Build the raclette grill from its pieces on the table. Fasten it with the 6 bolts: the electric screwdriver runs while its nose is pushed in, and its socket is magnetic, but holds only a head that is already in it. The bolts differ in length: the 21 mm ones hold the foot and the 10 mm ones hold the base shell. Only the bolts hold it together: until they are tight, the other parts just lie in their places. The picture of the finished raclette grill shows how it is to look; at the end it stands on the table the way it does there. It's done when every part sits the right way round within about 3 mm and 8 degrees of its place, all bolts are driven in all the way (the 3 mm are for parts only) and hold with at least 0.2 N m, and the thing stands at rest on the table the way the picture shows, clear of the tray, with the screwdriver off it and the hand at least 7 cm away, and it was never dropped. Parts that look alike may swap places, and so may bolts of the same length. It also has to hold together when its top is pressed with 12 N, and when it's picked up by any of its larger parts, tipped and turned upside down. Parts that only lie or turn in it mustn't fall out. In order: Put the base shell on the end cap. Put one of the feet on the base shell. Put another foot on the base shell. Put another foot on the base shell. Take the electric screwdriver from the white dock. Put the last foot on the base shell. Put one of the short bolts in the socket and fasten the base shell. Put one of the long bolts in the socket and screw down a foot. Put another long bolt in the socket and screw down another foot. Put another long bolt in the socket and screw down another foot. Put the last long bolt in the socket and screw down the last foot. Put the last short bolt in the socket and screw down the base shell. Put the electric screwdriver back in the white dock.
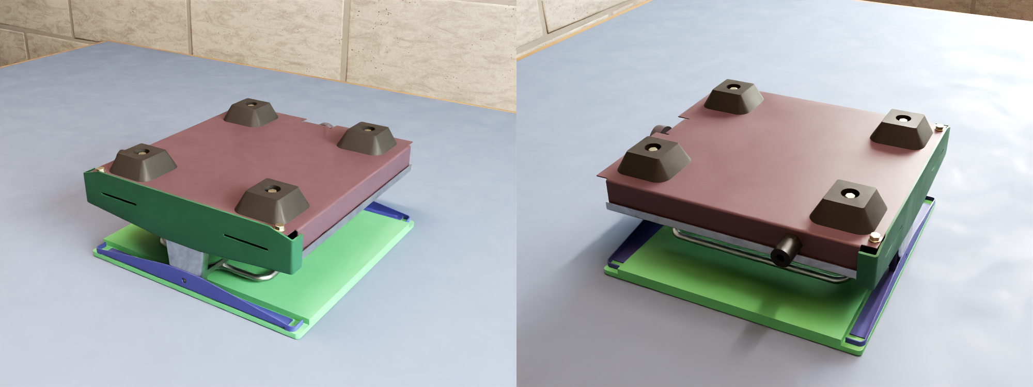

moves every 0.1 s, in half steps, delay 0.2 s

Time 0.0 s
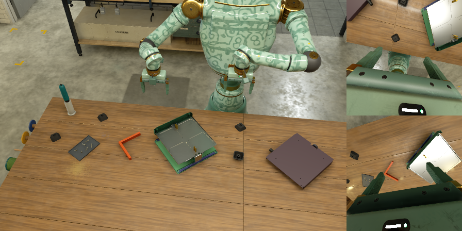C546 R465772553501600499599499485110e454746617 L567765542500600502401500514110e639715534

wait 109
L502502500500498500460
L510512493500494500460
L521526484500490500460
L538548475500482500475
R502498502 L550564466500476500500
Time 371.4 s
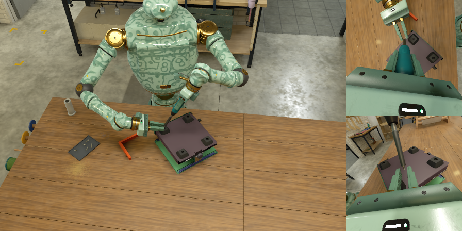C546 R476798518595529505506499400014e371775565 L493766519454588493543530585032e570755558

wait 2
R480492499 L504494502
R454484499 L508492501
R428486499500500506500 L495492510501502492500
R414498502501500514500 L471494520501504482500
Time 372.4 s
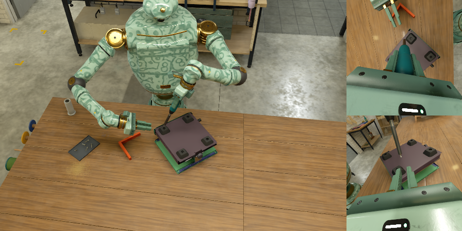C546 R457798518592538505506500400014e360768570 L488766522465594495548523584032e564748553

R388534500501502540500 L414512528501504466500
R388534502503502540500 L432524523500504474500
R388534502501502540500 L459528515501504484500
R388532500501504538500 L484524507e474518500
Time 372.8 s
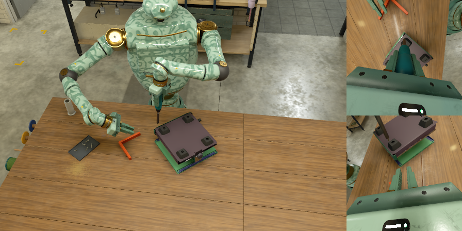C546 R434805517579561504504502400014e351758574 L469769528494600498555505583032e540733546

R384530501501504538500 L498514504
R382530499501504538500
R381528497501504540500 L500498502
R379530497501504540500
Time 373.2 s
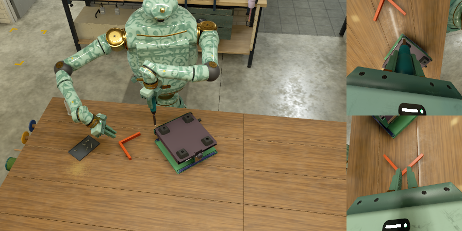C546 R410813517559581502500503400014e346751579 L463774530501600498557501582032e532734546

R381528495499504538500
R379528497499504538500
R377528497499504540500
R381530497499504540500
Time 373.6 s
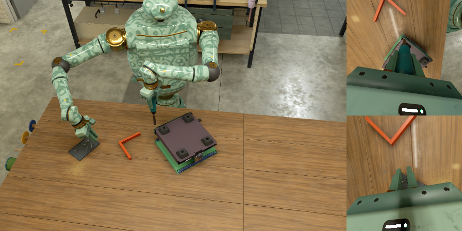C546 R384819516535594501496503400014e344747582 L463774530501600498557501582032e532735546

R393536496497504536500
R410544499496504530500
R440542500498502522500
R474534502e505506492
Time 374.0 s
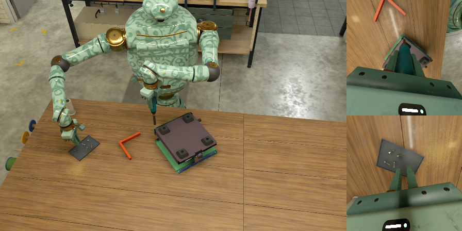C546 R359826516509600499492500400014e343746583 L463774530501600498557501582032e532735546

R496520502
hold
hold
hold
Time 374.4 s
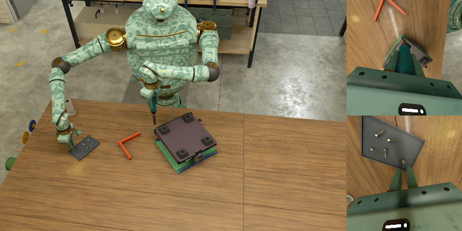C546 R351834516500600498491498400014e344748582 L463774530501600498557501582032e532735546

hold
hold
hold
hold
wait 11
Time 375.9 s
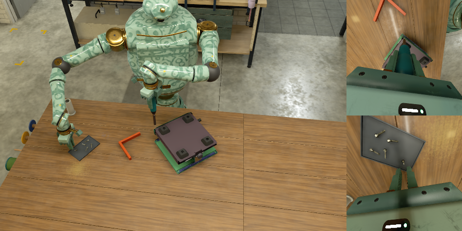C546 R351834516499600498491498400014e344748582 L463774530501600498557501582032e532735546

hold
hold
hold
hold
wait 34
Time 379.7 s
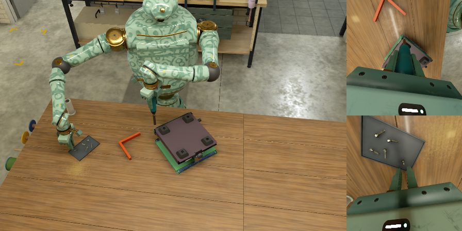C546 R351834516499600498491498400014e344748582 L463774530501600498557501582032e532735546

hold
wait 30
L502500500
L506502500
L510506499
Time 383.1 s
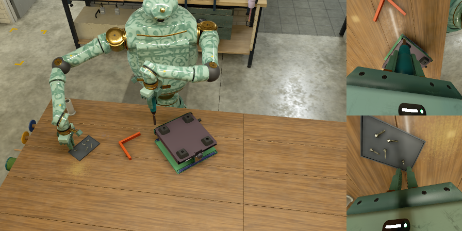C546 R351834516499600498491498400014e344748582 L463774530501600498557501582032e532735546

L514510499
L510516499
L502520500
L498516500
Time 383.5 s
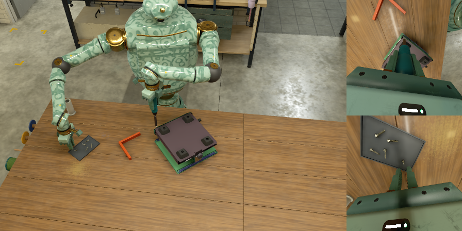C546 R351834516499600498491498400014e344748582 L465776530501600498557501582032e534736546

L498508500
L500502502
hold
L500498502
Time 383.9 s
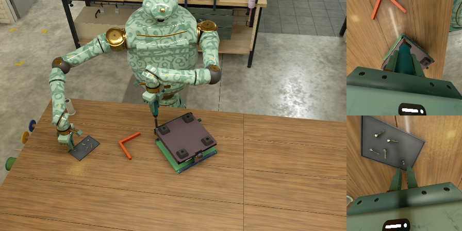C546 R351834516499600498491498400014e344748582 L465780529501600498557501582032e534739546

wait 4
L500500502
L500502504
hold
hold
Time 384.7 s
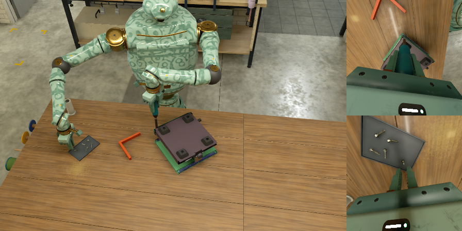C546 R351834516499600498491498400014e344748582 L465780530501600498557501582032e534739546

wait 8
L500498502
L500492504
L500490504
hold
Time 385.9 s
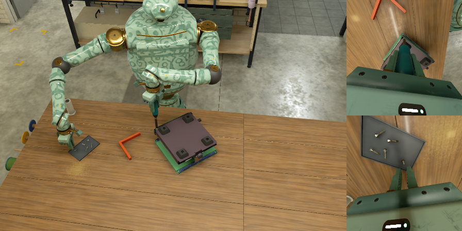C546 R351834516499600498491498400014e344748582 L465780530501600498557501582032e534739546

L502498502
L502502502
hold
L500500502
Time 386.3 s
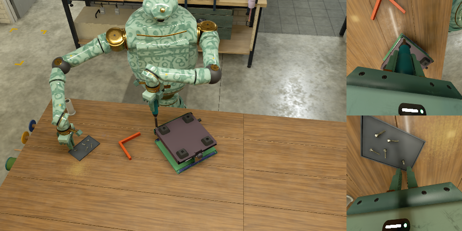C546 R351834516499600498491498400014e344748582 L465779530501600498557501582032e534738546

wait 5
L500498502
L500500502
L500502502
hold
hold
hold
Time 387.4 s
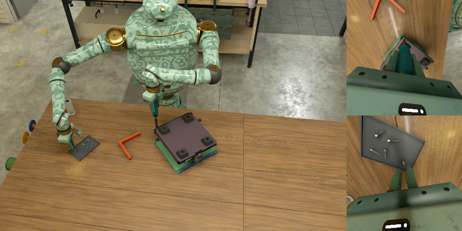C546 R351834516499600498491498400014e344748582 L465780530501600498557501582032e534739546

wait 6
L500498500
L500492500
L500490500
L502492498
L502498498
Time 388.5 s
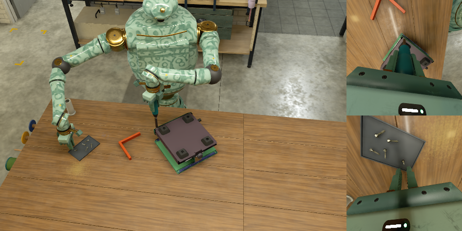C546 R351834516499600498491498400014e344748582 L465779530501600498557501582032e534739546

hold
L500502500
L500502502
hold
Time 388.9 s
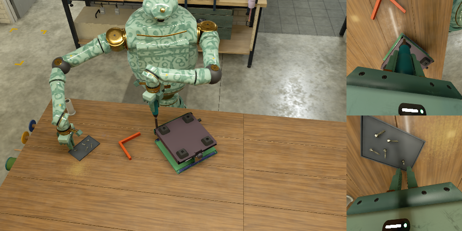C546 R351834516499600498491498400014e344748582 L465779530501600498557501582032e534739546

L500498502
hold
L500498502
hold
hold
L502500500
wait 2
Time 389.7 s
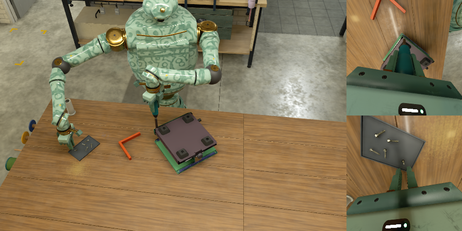C546 R351834516499600498491498400014e344748582 L465780530501600498557501582032e534739546

L500498502
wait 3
L500498500
L500500500
L500502498
L502504496
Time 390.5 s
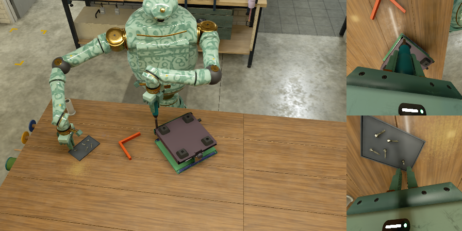C546 R351834516499600498491498400014e344748582 L465781530501600498557501582032e535740546

hold
hold
L500498500
hold
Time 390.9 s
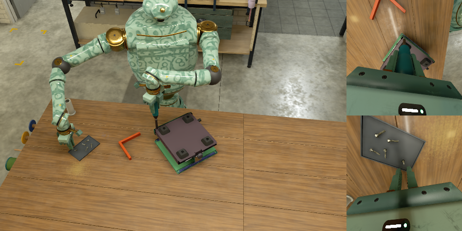C546 R351834516499600498491498400014e344748582 L465782529501600499557500582032e534740546

hold
L500502500
L500506500
L500510500
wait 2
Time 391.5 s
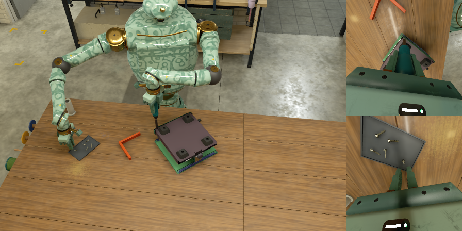C546 R351834516499600498491498400014e344748582 L465782529501600499557500582032e534740546

L500506500
L500508500
hold
hold
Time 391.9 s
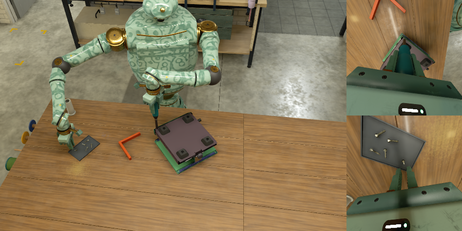C546 R351834516499600498491498400014e344748582 L465782529501600499557500582032e534741546

hold
L502508500
hold
hold
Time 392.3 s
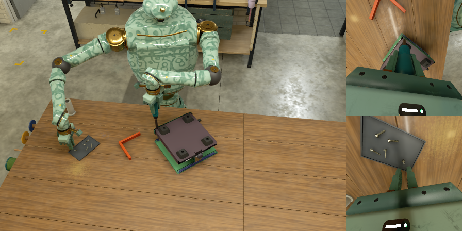C546 R351834516499600498491498400014e344748582 L465783529501600499557500582032e534741546

hold
L500508498
hold
hold
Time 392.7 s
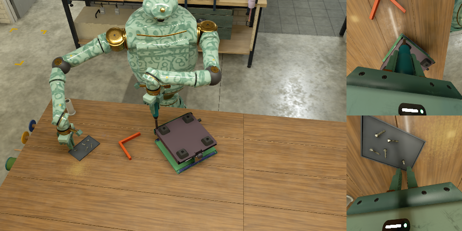C546 R351834516499600498491498400014e344748582 L465783529501600499557501582032e535741546

hold
hold
hold
hold
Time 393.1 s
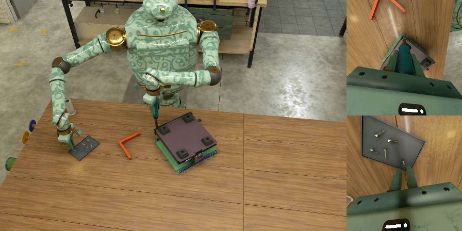C546 R351834516499600498491498400014e344748582 L465783529501600499557500582032e534741546

hold
L500508500
hold
hold
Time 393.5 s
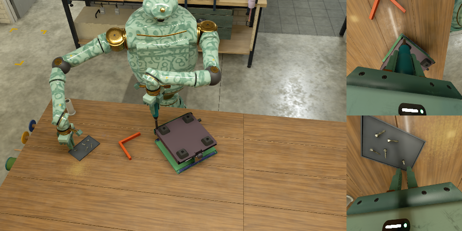C546 R351834516499600498491498400014e344748582 L465783529501600499557500582032e534741546

hold
L500508500
hold
hold
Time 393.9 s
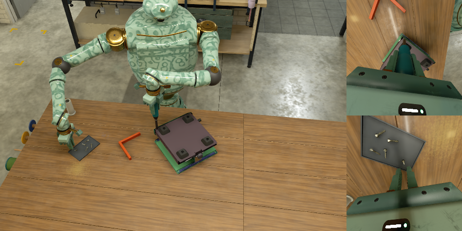C546 R351834516499600498491498400014e344748582 L465783529501600499557500582032e534742546

hold
L500508500
hold
hold
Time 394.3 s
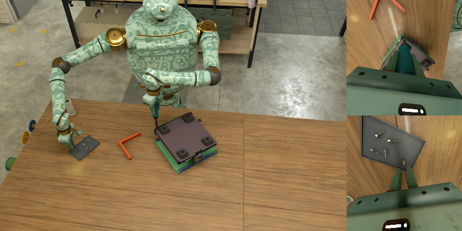C546 R351834516499600498491498400014e344748582 L465784529501600499557501582032e534742546

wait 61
R502500500500498500503
R508498499500486500500 L502504498
R516494499500470500496 L502500498
R526488498500448500500 L500494498
R534486499500430500500 L500488500
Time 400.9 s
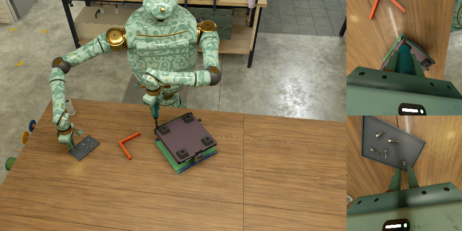C546 R352834516499600498495498400017e344748582 L465783529501600499557500582032e534742546

R538484501500420500500 L500472500
R540484503500416500500 L500452502
R538486503500416500500 L500452504
R536490503500418500500 L498464504
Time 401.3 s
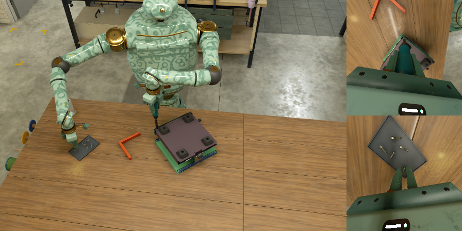C546 R358831516500600498542498409013e344747581 L465781529501600499557500582032e534739546

R532500502502426500500 L498480500
R528510502502438500500
R518520501500464500500 L500498502
R506524502
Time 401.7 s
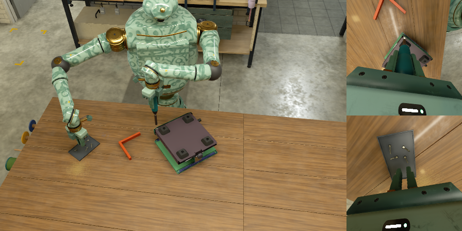C546 R365829517501600498585499448013e345746580 L465773529501600498557501582032e534733545

R500518502
hold
R500498502500500500500
R500498502
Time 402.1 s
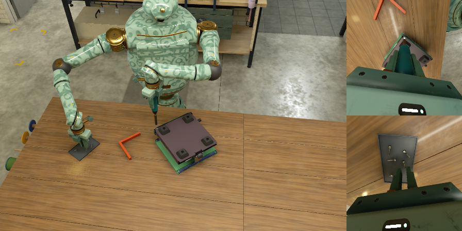C546 R367834517501600499593499462013e346748579 L465773530501600498557501582032e534733545

hold
hold
hold
hold
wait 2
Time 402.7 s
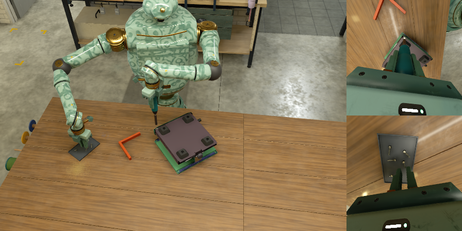C546 R367834517501600499593499462013e346748579 L465773530501600498557501582032e534733545

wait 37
R502500500
R500506500500498500500
R500514500
R500524498500498500500
R502528498500498500500
R502524500
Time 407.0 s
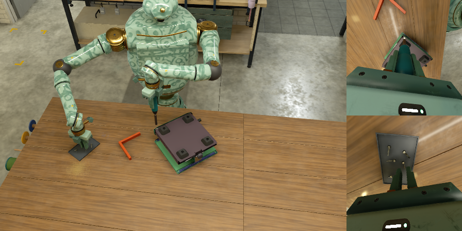C546 R367836517501600499593499463013e346749578 L465773530501600498557501582032e534733545

R500518502
R500512502
R500506500
hold
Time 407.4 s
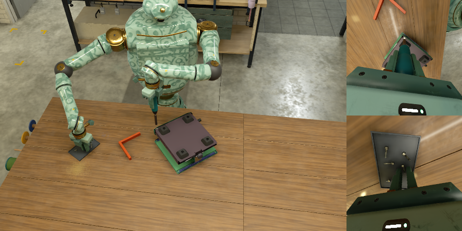C546 R367841517501600499593499464013e348751577 L465773529501600498557501582032e534733545

hold
R500500502500500500494
hold
hold
hold
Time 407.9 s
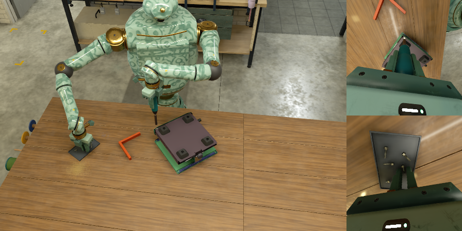C546 R367842517501600499593499464012e348752576 L465773530501600498557501582032e534733545

R500500500500500500495
hold
hold
hold
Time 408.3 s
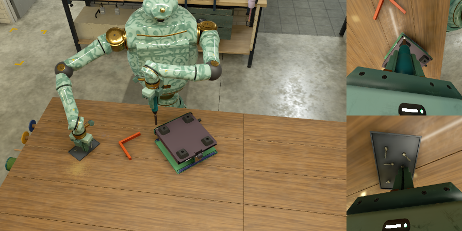C546 R367842517501600499593499464003e348752576 L465773530501600498557501582032e534733545

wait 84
R500498500 L502496500
R500490502 L506486498500494506500
R504478502 L514474495499488512500
R522462502500506496500 L533464491500480522500
R544452503499514492500 L551458488502472530500e585520510
